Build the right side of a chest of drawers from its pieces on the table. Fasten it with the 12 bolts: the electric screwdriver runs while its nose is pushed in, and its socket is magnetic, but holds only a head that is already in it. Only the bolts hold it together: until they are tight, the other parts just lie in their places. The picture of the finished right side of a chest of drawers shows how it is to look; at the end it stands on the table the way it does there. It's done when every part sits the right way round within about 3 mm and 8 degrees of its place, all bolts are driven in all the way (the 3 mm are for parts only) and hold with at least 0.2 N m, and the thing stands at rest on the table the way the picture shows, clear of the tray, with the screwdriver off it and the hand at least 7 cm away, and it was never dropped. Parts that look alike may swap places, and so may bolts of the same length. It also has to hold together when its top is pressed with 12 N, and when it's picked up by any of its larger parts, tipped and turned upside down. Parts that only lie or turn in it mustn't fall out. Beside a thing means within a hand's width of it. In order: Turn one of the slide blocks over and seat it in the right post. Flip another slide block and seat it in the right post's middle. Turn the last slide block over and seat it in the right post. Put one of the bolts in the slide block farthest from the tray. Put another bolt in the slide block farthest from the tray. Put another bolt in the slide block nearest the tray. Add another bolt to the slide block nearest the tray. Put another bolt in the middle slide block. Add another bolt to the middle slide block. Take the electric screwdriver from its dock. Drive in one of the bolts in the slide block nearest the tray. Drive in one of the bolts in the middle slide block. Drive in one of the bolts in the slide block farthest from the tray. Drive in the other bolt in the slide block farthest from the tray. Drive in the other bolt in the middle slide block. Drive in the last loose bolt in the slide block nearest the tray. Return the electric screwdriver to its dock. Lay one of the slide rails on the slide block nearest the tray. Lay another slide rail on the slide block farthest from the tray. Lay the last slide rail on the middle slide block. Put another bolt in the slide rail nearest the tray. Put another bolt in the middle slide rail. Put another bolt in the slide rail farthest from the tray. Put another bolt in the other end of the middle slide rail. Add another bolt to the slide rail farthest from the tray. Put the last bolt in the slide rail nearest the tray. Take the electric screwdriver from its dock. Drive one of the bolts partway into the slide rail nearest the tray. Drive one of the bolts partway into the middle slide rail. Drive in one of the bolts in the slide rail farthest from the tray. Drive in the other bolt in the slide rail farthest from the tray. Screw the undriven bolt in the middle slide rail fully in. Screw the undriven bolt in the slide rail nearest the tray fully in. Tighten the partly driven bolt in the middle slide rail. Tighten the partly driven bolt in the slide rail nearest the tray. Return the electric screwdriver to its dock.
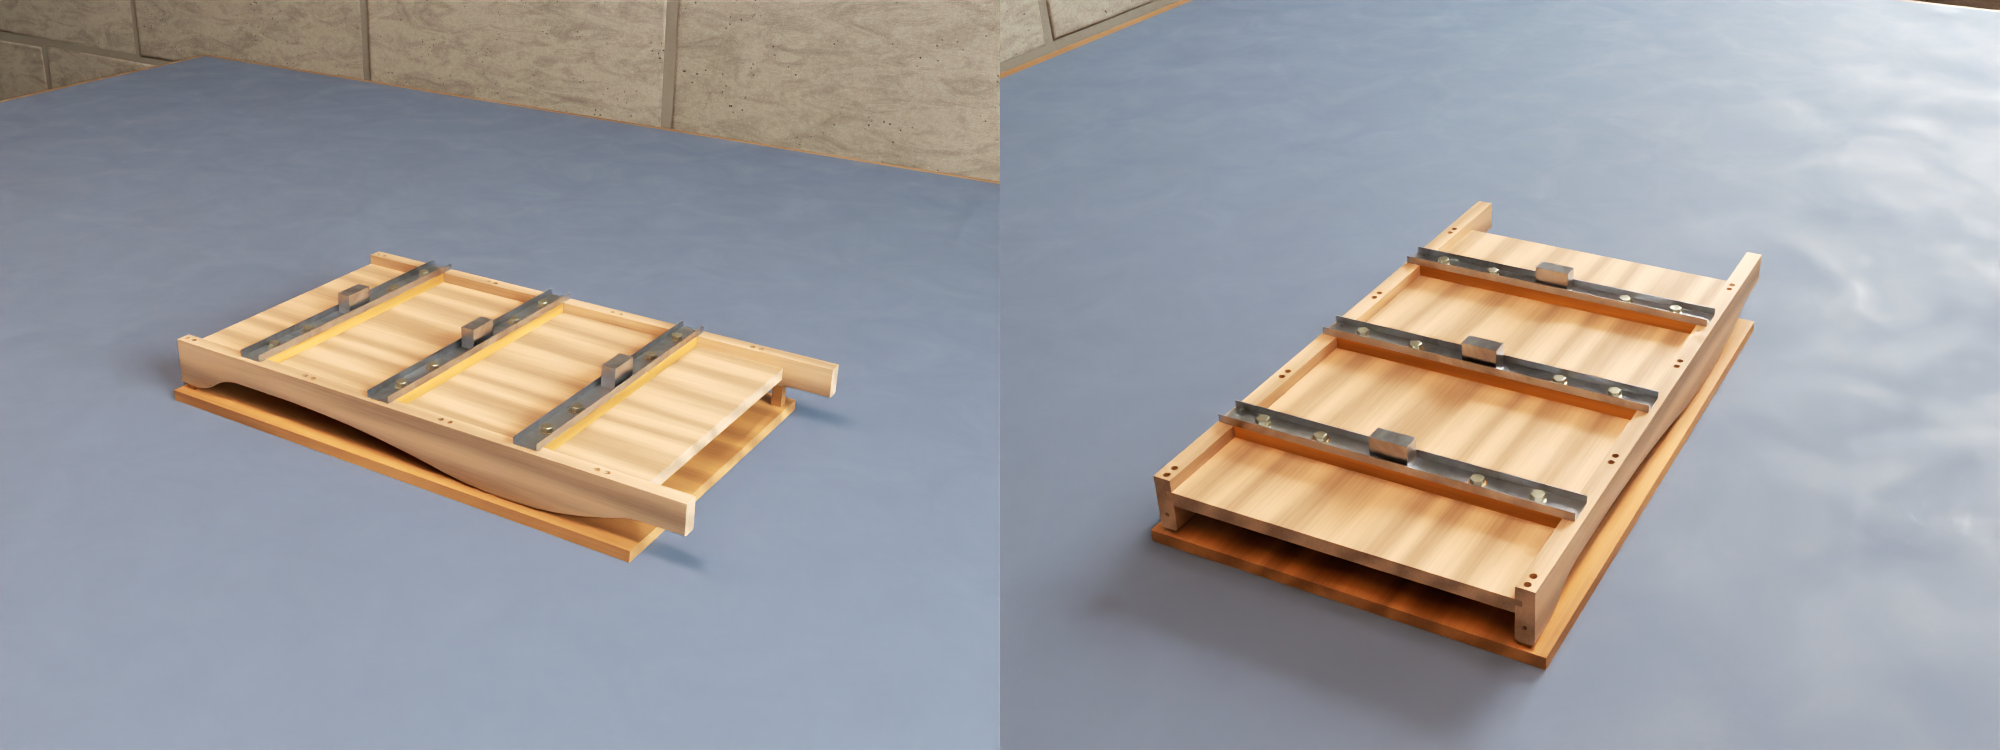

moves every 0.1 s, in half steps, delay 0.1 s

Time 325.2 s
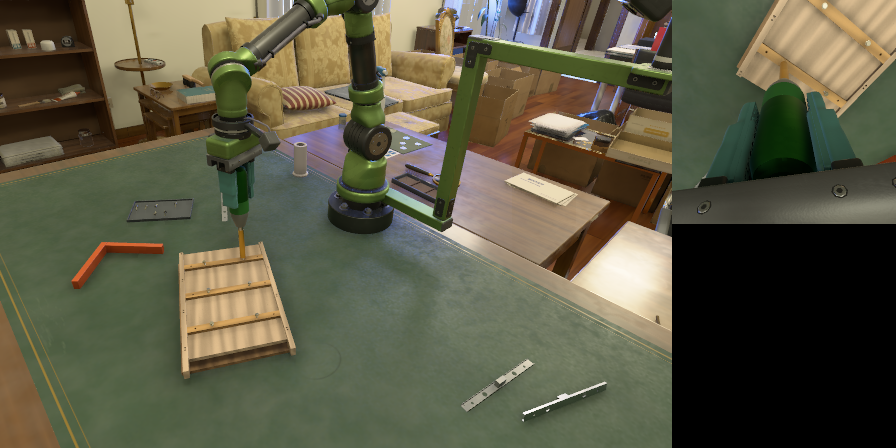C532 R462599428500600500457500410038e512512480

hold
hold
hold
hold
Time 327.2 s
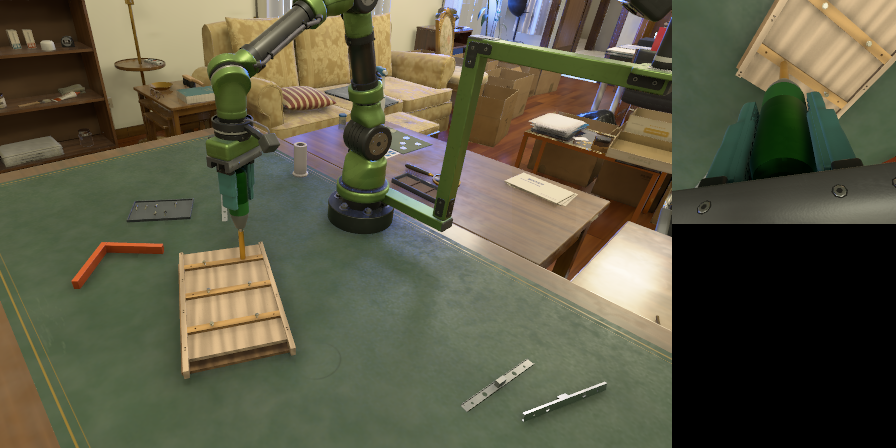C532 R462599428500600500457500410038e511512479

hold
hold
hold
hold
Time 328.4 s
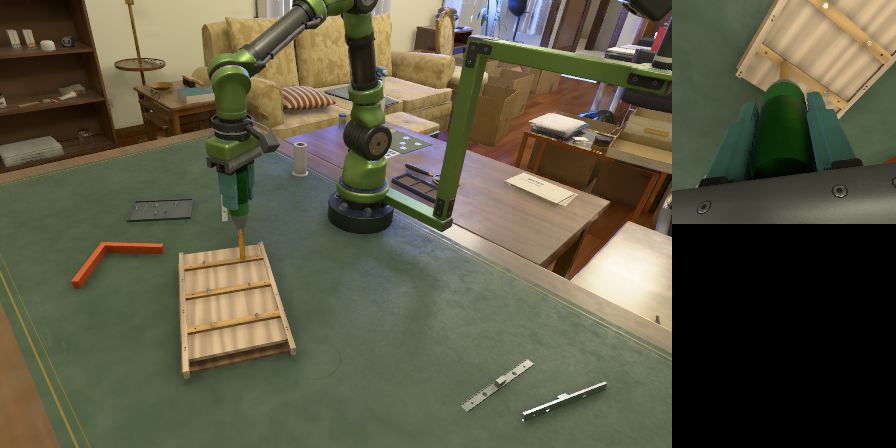C532 R462599428500600500457500410038e511512479

hold
hold
hold
hold
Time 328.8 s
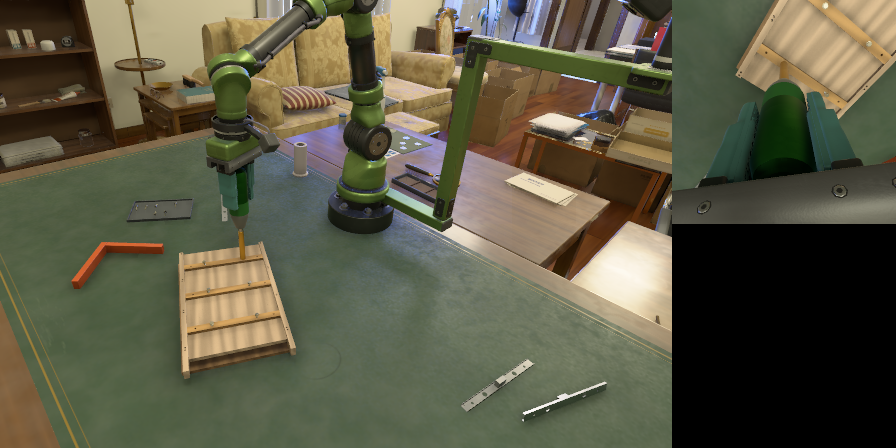C532 R462599428500600500457500410038e511512479

hold
hold
hold
hold
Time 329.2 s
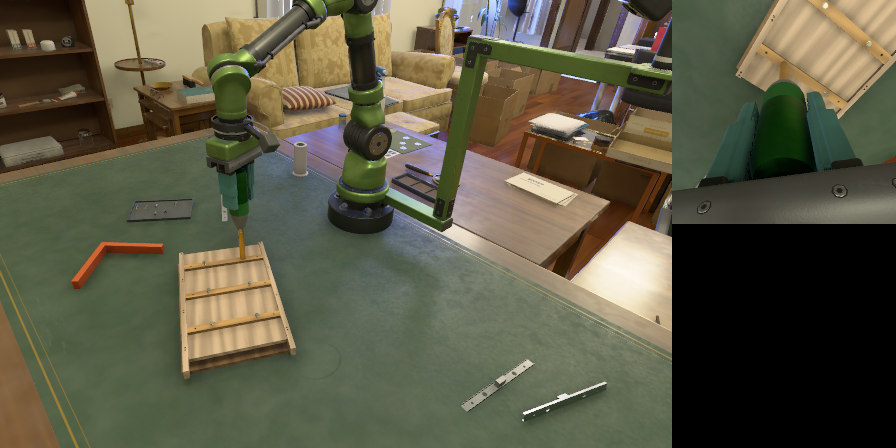C532 R462599428500600500457500410038e511512479

hold
hold
hold
hold
hold
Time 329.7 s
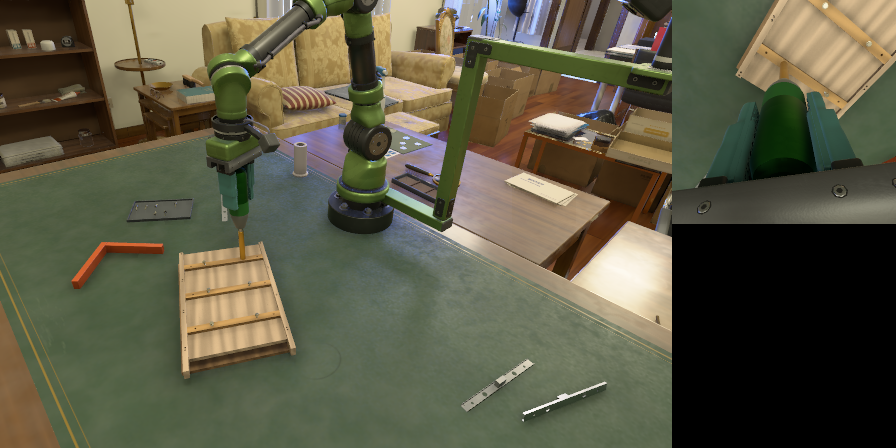C532 R462599428500600500457500410038e511512479

hold
hold
hold
hold
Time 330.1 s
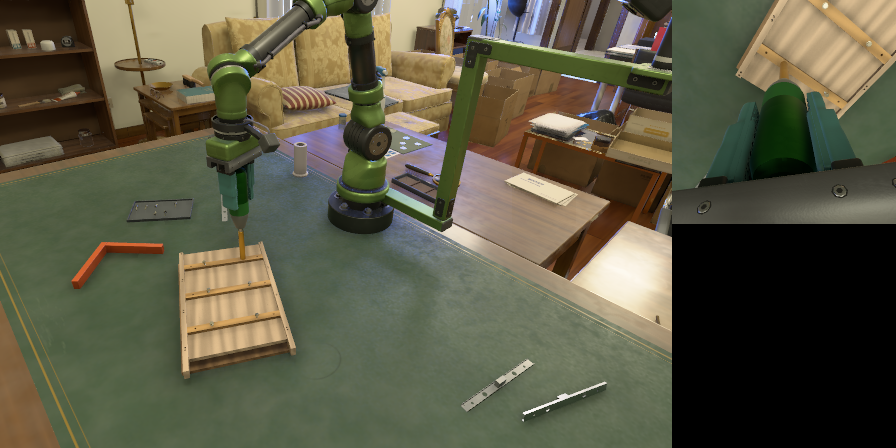C532 R462599428500600500457500410038e511512479

hold
hold
hold
hold
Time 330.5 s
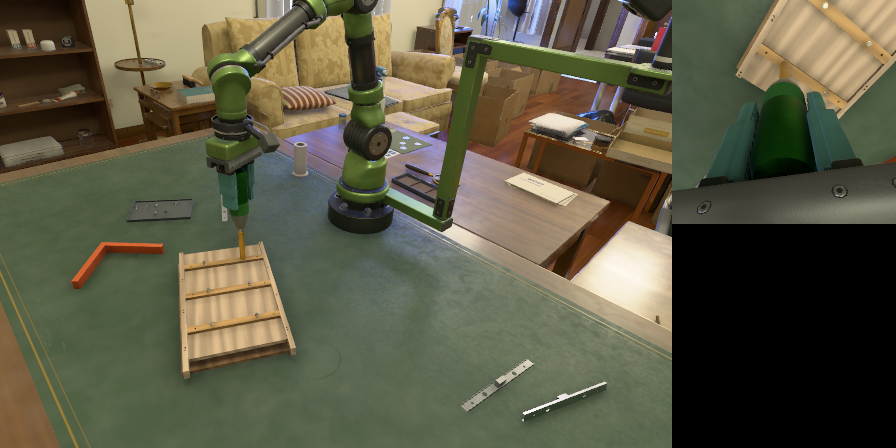C532 R462599428500600500457500410038e511512479

hold
hold
hold
hold
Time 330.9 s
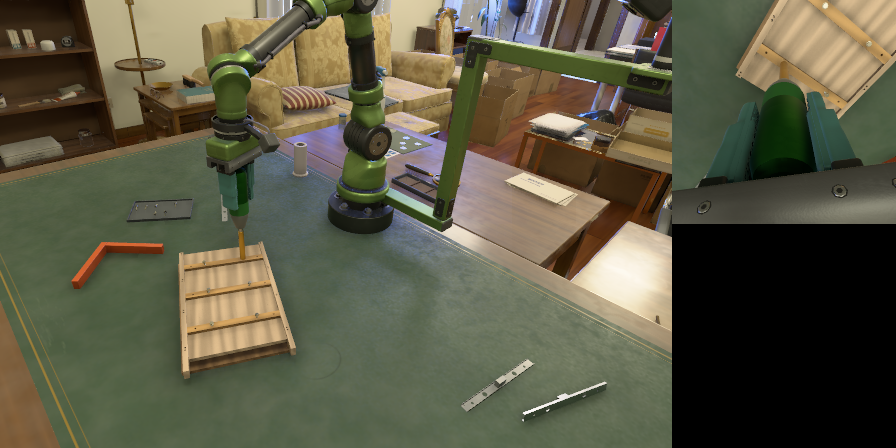C532 R462599428500600500457500410038e511512479

hold
hold
hold
hold
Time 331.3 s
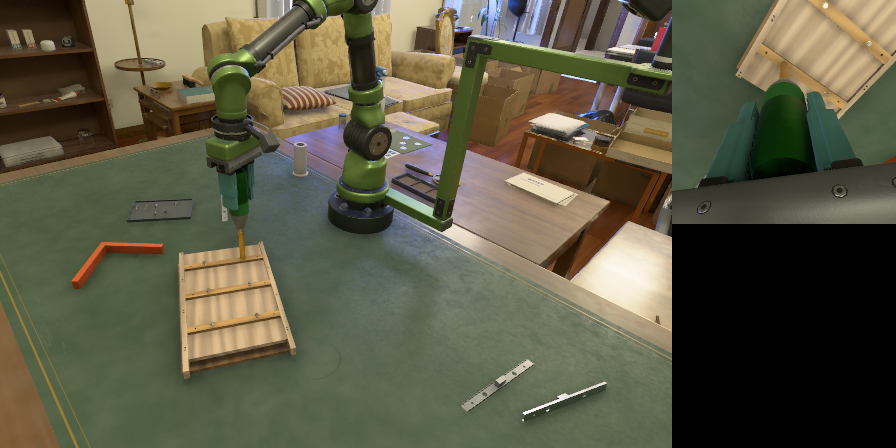C532 R462599428500600500457500410038e511512479

hold
hold
hold
hold
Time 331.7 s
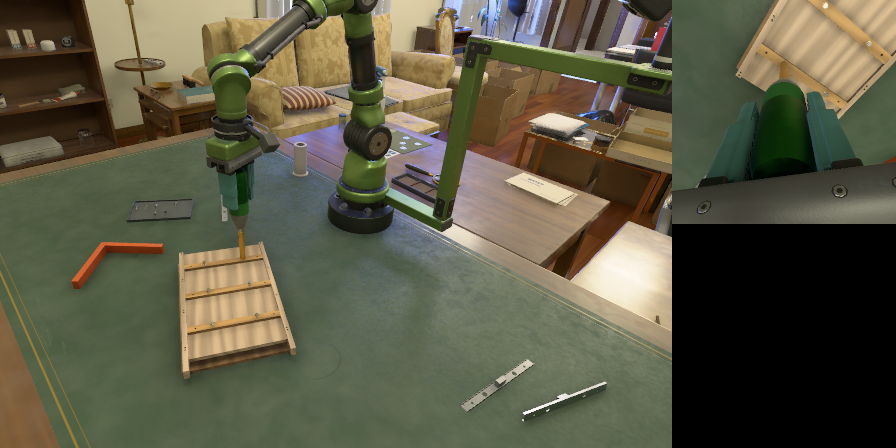C532 R462599428500600500457500410038e511512479

hold
hold
hold
hold
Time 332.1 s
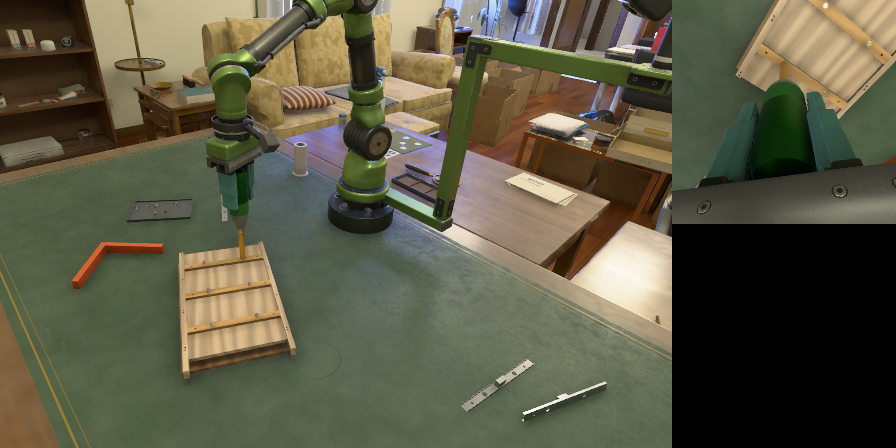C532 R462599428500600500457500410038e511512479

hold
hold
hold
hold
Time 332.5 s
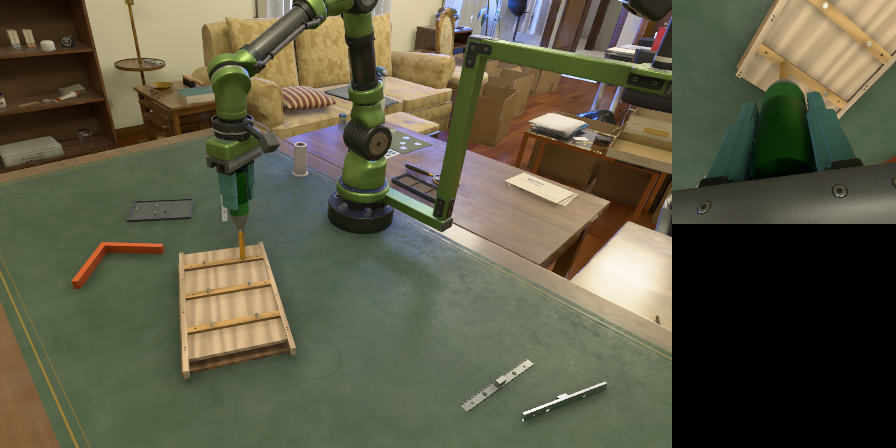C532 R462599428500600500457500410038e511512479

hold
hold
hold
hold
